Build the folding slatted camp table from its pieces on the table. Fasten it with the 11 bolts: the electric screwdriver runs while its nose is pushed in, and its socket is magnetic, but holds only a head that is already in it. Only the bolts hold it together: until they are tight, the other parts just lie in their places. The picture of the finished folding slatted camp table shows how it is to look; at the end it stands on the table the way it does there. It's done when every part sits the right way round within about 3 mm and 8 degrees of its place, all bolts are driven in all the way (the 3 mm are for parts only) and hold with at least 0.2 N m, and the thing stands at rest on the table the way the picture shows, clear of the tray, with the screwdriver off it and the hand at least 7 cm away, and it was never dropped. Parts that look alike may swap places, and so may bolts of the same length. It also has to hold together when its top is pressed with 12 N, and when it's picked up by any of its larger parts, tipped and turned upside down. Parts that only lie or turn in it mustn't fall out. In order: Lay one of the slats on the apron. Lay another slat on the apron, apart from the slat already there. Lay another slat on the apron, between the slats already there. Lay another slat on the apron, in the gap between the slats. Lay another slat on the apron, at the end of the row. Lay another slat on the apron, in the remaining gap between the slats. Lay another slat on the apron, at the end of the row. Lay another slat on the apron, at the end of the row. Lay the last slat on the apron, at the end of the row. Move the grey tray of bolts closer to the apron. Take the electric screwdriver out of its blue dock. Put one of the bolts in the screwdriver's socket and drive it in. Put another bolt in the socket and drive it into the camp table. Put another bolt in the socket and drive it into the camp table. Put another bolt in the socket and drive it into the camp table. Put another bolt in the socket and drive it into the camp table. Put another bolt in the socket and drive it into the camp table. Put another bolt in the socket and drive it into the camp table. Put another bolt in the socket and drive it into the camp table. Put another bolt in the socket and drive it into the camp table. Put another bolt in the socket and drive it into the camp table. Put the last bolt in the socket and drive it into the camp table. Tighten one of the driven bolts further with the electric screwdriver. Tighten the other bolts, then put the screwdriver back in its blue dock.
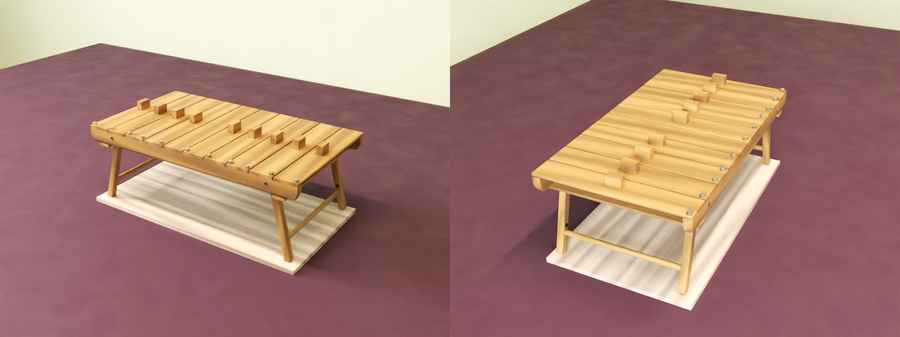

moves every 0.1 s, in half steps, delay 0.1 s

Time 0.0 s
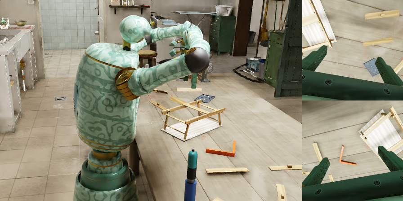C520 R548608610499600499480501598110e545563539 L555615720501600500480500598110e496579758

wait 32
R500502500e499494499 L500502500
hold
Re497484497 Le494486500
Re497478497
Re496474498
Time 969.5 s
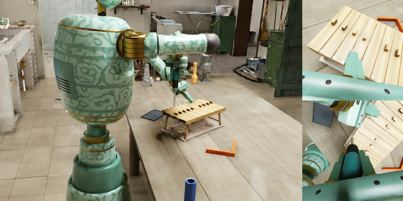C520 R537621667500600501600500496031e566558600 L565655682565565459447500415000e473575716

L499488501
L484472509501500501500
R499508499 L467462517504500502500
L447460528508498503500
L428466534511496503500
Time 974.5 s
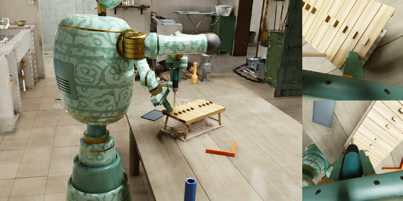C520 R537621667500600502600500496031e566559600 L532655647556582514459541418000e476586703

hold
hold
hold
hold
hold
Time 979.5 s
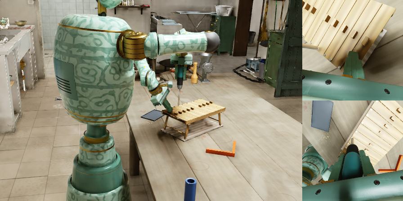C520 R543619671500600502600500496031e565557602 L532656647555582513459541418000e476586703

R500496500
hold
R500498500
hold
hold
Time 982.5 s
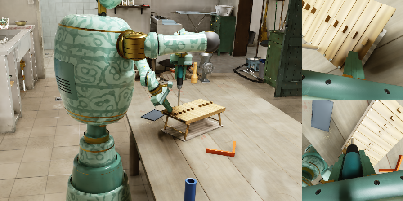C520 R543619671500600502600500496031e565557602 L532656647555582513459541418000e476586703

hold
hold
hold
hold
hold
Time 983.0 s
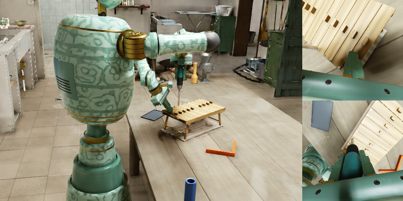C520 R543619671500600502600500496031e565557602 L532656647555582513459541418000e476586703

hold
hold
hold
hold
hold
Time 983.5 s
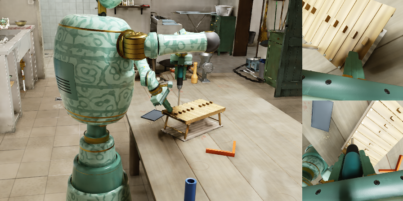C520 R543619671500600502600500496031e565557602 L532656647555582513459541418000e476586703

hold
hold
hold
hold
hold
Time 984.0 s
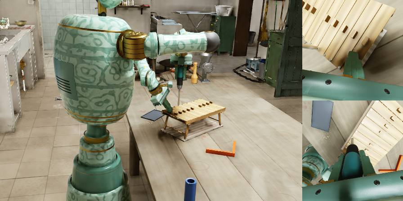C520 R543619671500600502600500496031e565557602 L532656647555582513459541418000e476586703

hold
hold
hold
hold
hold
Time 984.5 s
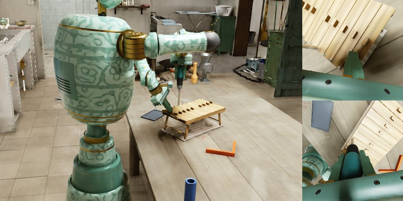C520 R543619671500600502600500496031e565557602 L532656647555582513459541418000e476586703

hold
hold
hold
hold
hold
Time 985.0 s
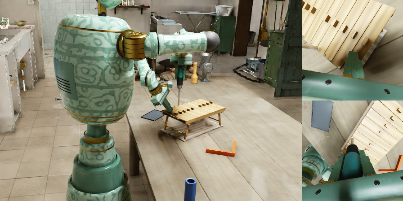C520 R543619671500600502600500496031e565557602 L532656647555582513459541418000e476586703

hold
hold
hold
hold
hold
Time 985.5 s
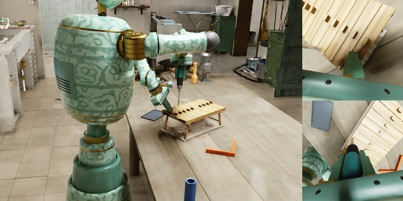C520 R543619671500600502600500496031e565557602 L532656647555582513459541418000e476586703

hold
hold
hold
hold
hold
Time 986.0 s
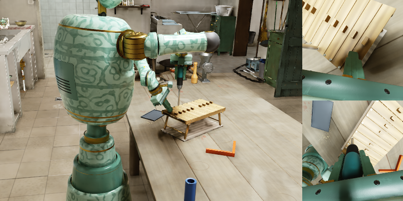C520 R543619671500600502600500496031e565557602 L532656647555582513459541418000e476586703

hold
hold
hold
hold
hold
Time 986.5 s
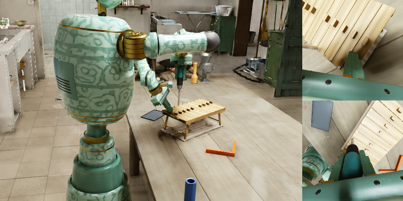C520 R543619671500600502600500496031e565557602 L532656647555582513459541418000e476586703

hold
hold
hold
hold
hold
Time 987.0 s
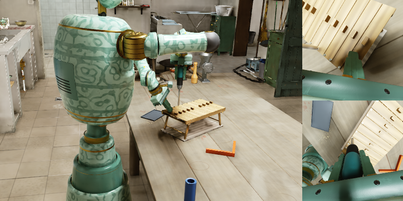C520 R543619671500600502600500496031e565557602 L532656647555582513459541418000e476586703

hold
hold
hold
hold
hold
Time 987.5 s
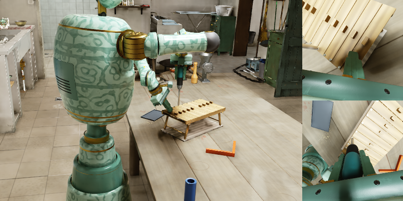C520 R543619671500600502600500496031e565557602 L532656647555582513459541418000e476586703

hold
hold
hold
hold
hold
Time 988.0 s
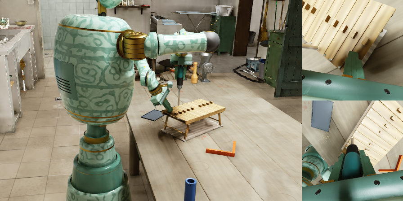C520 R543619671500600502600500496031e565557602 L532656647555582513459541418000e476586703

hold
hold
hold
hold
hold
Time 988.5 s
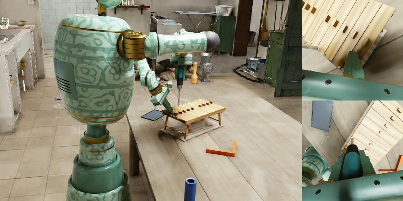C520 R543619671500600502600500496031e565557602 L532656647555582513459541418000e476586703

hold
hold
hold
hold
hold
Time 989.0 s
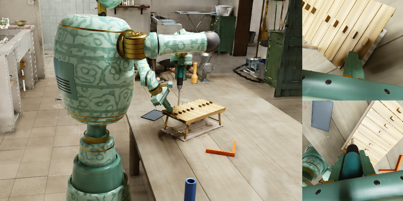C520 R543619671500600502600500496031e565557602 L532656647555582513459541418000e476586703

hold
hold
hold
hold
hold
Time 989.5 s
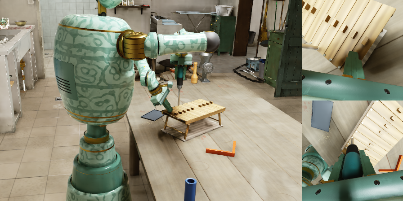C520 R543619671500600502600500496031e565557602 L532656647555582513459541418000e476586703

hold
hold
hold
hold
hold
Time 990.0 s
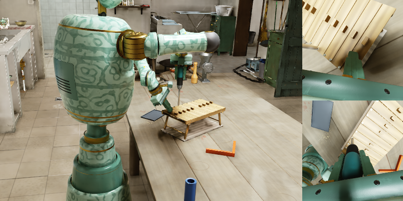C520 R543619671500600502600500496031e565557602 L532656647555582513459541418000e476586703

hold
hold
hold
hold
R500496500
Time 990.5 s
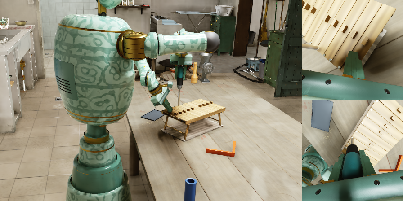C520 R543619671500600502600500496031e565557602 L532656647555582513459541418000e476586703

R499494501
hold
R497494500
R499496501
hold
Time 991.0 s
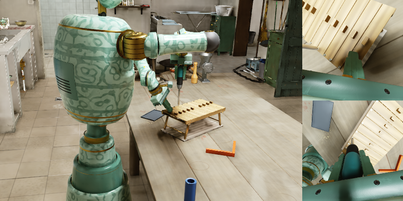C520 R543618671500600502600500496031e565557602 L532656647555582513459541418000e476586703

hold
hold
hold
hold
hold
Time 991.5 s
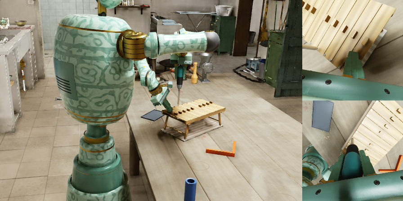C520 R543618672500600502600500496031e565557602 L532656647555582513459541418000e476586703

hold
hold
hold
hold
hold
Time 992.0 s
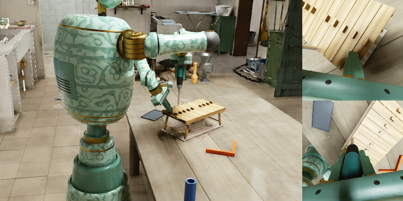C520 R543618672500600502600500496031e565557602 L532656647555582513459541418000e476586703

hold
hold
hold
hold
R500502500
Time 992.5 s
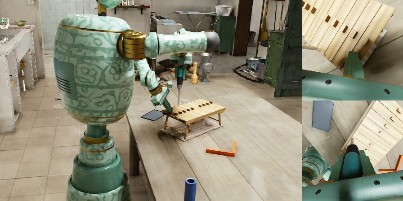C520 R543618672500600502600500496031e565557602 L532656647555582513459541418000e476586703

R500506500
R499508499
R499510499
R500514500
R500516500
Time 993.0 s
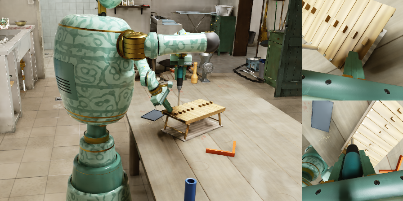C520 R543620671500600502600500496031e565557602 L532655647555582513459541418000e476586703

hold
hold
hold
R499508499
hold
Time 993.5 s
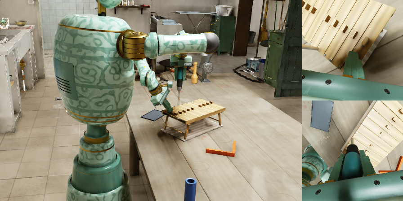C520 R543621672500600501600500497031e565558602 L532656647555582514459541418000e476586703

hold
hold
hold
hold
hold
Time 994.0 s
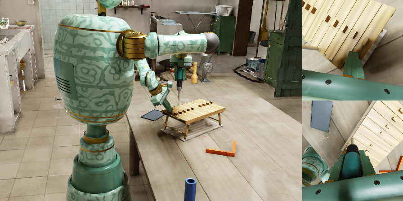C520 R543621672500600502600500496031e565558602 L532656647555582514459541418000e476586703

R500508500
hold
hold
R500506497
R499502499
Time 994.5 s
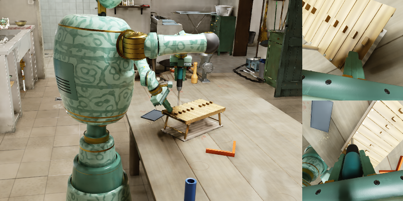C520 R543621672500600501600500496031e565558602 L532656647555582514459541418000e476586703

R500494500
R500488500
R503488500
R506482503
R512484507
